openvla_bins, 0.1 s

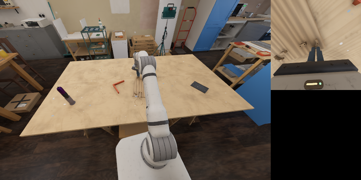R 34 -164 1004, 7 67 74, -90 -28 34, 6. Base. Head -14 48. Camera 675, 0 -67 -74

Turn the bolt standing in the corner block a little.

128 128 128 129 137 138 0 128 128 128 128 128
